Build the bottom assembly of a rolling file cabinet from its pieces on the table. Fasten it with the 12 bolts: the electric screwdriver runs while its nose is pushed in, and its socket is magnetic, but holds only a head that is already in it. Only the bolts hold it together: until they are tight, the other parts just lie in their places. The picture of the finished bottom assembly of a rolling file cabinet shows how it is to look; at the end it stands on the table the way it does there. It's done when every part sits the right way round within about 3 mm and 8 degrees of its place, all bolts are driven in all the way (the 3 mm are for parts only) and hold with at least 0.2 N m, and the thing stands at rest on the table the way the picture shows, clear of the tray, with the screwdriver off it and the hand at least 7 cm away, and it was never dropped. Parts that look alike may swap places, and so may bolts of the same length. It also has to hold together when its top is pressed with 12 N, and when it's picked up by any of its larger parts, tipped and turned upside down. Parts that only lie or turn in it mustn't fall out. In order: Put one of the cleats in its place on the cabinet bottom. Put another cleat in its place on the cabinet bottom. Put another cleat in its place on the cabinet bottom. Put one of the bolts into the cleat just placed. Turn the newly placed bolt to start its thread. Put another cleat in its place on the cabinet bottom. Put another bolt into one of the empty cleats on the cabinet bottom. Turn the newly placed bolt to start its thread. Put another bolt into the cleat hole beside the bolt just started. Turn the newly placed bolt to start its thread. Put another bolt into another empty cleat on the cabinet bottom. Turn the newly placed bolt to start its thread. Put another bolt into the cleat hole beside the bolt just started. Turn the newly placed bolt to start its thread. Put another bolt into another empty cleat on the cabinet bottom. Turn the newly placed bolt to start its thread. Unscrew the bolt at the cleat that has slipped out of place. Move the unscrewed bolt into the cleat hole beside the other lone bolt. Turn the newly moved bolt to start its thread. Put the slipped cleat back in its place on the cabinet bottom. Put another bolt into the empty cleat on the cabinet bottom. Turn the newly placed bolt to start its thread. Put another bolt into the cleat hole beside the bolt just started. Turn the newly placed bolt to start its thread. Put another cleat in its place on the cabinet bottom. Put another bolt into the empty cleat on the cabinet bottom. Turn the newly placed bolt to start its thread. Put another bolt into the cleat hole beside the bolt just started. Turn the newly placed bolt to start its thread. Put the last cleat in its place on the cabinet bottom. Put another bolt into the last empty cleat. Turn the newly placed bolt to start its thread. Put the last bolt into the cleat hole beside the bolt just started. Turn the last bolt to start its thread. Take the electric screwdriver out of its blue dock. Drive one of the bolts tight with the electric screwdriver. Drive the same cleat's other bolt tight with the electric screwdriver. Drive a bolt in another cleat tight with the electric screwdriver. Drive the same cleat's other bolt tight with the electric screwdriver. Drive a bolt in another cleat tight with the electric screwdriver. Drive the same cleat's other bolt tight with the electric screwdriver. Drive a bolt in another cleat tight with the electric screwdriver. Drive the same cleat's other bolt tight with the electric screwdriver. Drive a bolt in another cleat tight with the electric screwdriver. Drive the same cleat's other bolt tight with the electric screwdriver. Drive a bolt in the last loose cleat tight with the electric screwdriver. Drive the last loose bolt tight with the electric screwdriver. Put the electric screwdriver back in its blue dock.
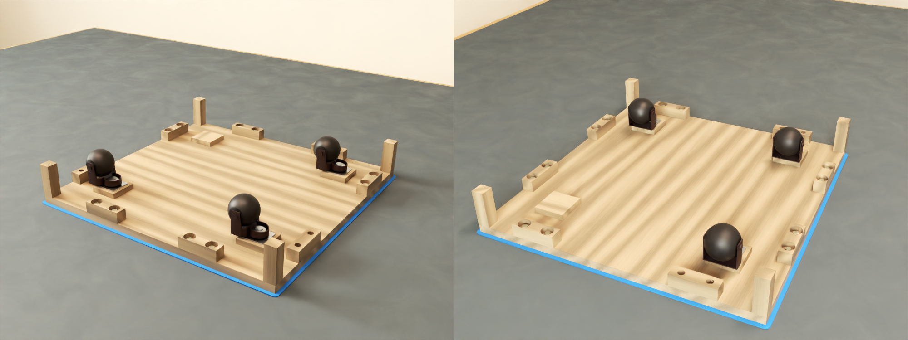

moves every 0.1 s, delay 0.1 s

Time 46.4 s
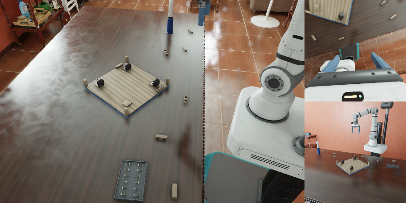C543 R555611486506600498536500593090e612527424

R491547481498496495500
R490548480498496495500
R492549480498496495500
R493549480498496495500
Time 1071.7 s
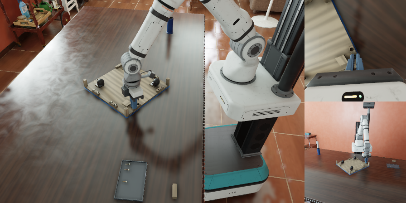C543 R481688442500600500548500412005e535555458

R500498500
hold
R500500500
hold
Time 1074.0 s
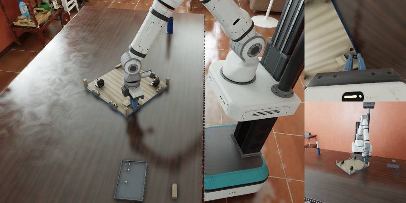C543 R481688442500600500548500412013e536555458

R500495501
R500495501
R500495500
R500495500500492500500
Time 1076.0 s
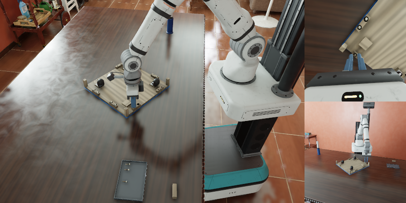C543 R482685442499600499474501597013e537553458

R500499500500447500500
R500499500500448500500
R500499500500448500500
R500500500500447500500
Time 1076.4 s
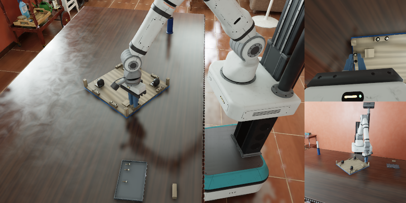C543 R482685443500600499414500551013e537553459

R500500500500447500500
R500500500500456500500
R500500500500476500500
hold
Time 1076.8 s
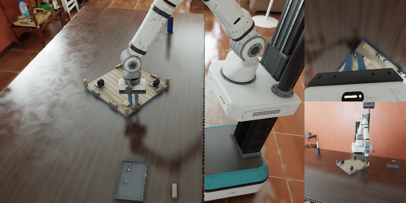C543 R481685443500600499400500493013e537553459

R500500500500499501500
hold
hold
hold
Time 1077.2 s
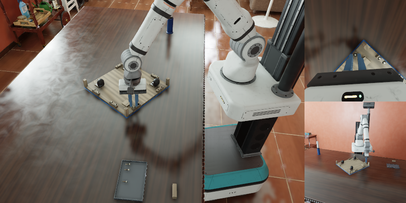C543 R481685443500600499400500492013e537553459

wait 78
R501498499501499500500
R503495498502498500500
R505494494503496500500
R507496490504494500500
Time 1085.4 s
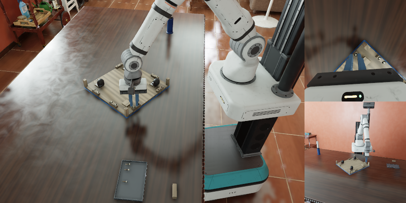C543 R482683441500600502401500489013e539552457

R510498487506491501500
R512499484508489502500
R513500482510487502500
R514500480511486503500
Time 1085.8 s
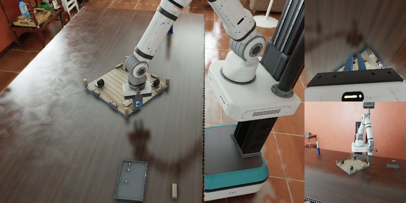C543 R486683436497599511403500476013e541551453

R515500478510485504500
R516500478510485504500
R514500478510485504500
R512500477510485505500
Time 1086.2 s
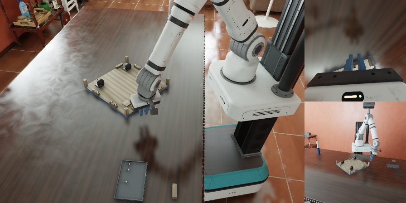C543 R493683427488596525410500455013e546551443

R510499476509485506500
R508500474509485507500
R505501472509485507500
R503500470508485507500
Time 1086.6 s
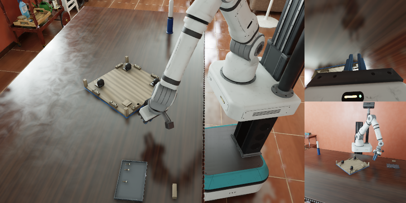C543 R497683414470589534425500434013e553554430

R500499468508485508500
R498500466507485508500
R495500464507485509500
R493499463506485509500
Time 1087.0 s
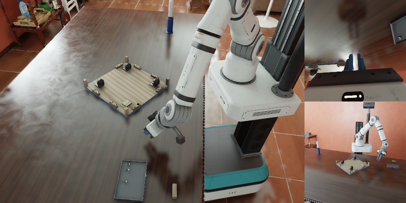C543 R496683400452581535441500419013e557558420

R492499460506485510500
R489499458505484510500
R487499456505484510500
R486499456504485510500
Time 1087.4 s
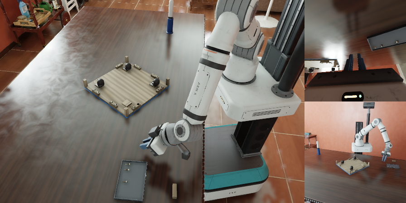C543 R492682384436571530458500409013e559564413

R488500457503485511500
R489500458502486510500
R490501462502487509500
R492502466502488508500
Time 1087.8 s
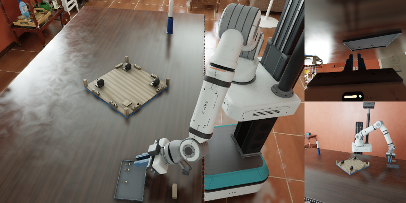C543 R487682366422560518478500403013e561572405

R493504472501490507500
R495506478500492506500
R497508485500495504500
R499508492500497502500
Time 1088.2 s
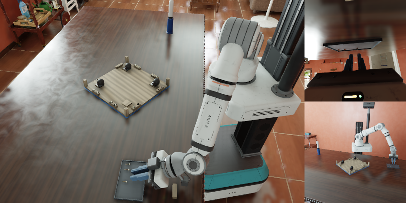C543 R484685354414551508491501400013e561580399

R500506498
R500503500
hold
hold
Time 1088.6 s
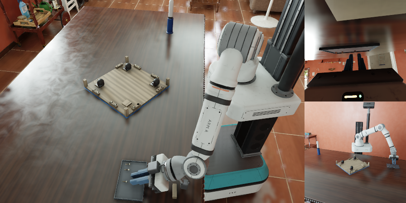C543 R484687353414551507493501400013e561582398

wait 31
R498500501
R496500501500501501500
R495500500
R496500499500501500500
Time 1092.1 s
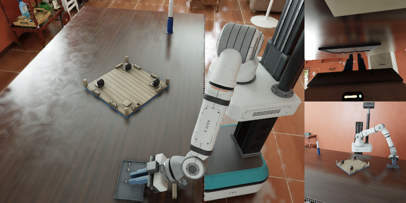C543 R483687353414550507492500400013e560583398

R496500500
R495501501500501500500
R495501501500502500500
R495501501
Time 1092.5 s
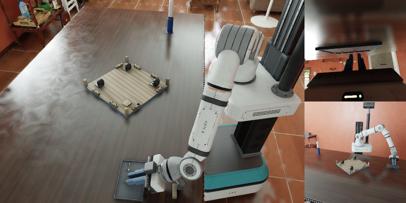C543 R481687354414550509490501400013e559583398

R495501501
R495501501500501500500
R496502501
R497503501
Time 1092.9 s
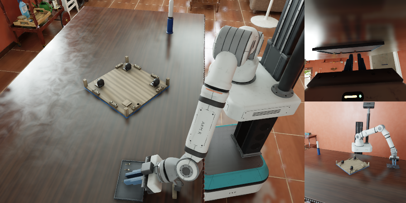C543 R479688354414550510488501401013e558585398

R497504500
R498505500
R500504500
hold
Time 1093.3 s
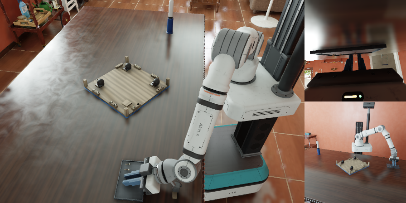C543 R478690354414550510488501401013e557587398

R500501500
hold
R500501500
R500501500
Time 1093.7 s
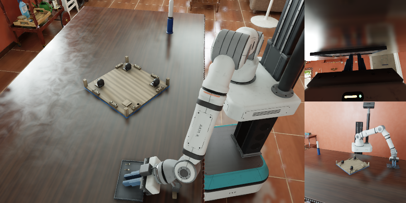C543 R478690354414550510488500401013e557587397

hold
R500502500
hold
R500500500
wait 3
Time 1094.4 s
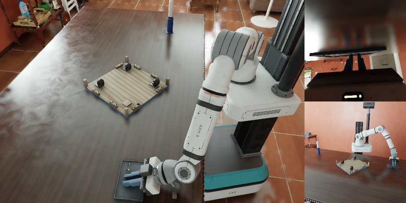C543 R478690354414550510488500401013e557587397

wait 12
R500500500500500500495
hold
hold
R500500500500500500497
hold
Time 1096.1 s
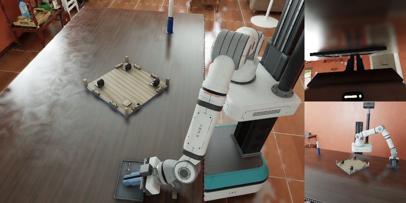C543 R478690354414550510488501401007e557587397

hold
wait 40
R500497500
R501491501
R501488506499501498500
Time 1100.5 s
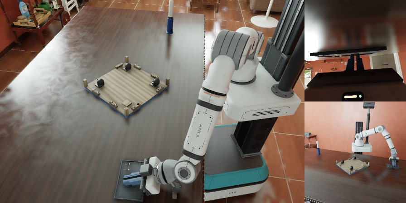C543 R478690354414550510488501401006e557587397

R501489513499503495500
R501492522499504491500
R502494529498505488500
R502495535497507485500
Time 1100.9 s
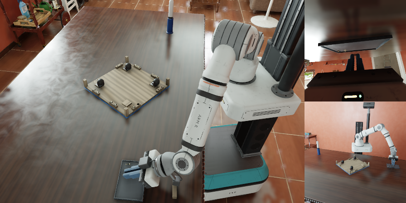C543 R478685361420558513484500401006e556577404

R502496538497508484500
R502497540497508483500
R502498540496507483500
R502497540495507483500
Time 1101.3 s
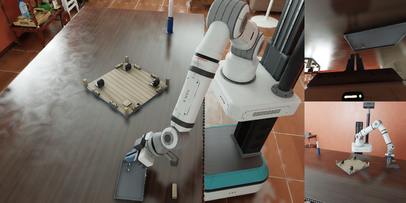C543 R479684377437576517474500404006e552566415

R502497540495508483500
R502496540495508484500
R502496540495508484500
R502495540494508484500
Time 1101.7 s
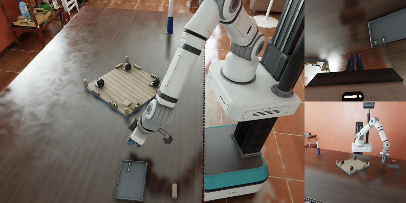C543 R480683394459590517463500407006e548559428

R503496540493507484500
R504496540493507484500
R504495540493507484500
R504495538492508484500
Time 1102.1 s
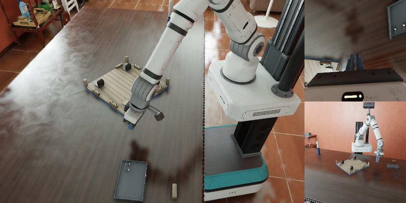C543 R481681412482598510454501411006e544554441

R504494537492508485500
R505494537491507485500
R504495537490507485500
R502496537491507486500
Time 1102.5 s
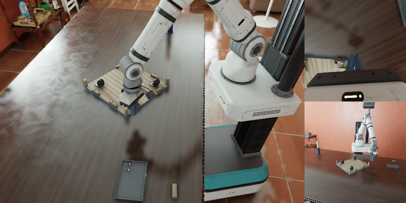C543 R483679426502600500445501416006e541552451

R502498535491507487500
R502499531492506489500
R502501527493505490500
R501503521494504492500
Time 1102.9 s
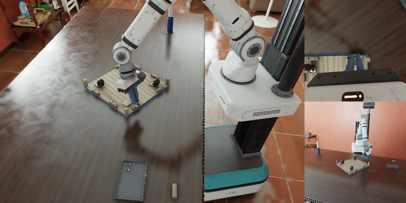C543 R484678441520597485437501422006e535554463

R501507517495503494500
R501509511497502496500
R501510504
R501507500
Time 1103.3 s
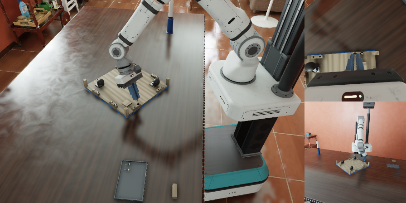C543 R484681448529593476434501425006e530558469

R501503499
hold
hold
hold
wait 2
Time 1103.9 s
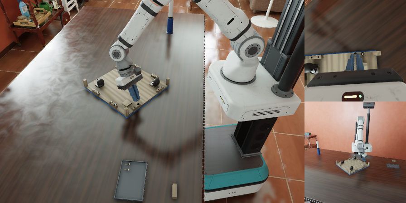C543 R484683448529593477434502425006e530558469

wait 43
R500502500501500499500
R500505501
R500506501501499499500
R500505501
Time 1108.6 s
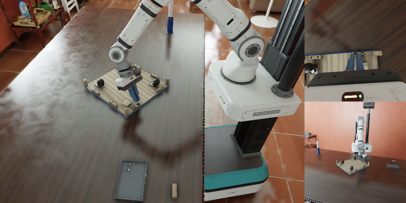C543 R484684448530593478434503425006e528560469

R500504500
R500504500
R500503500
R500502500
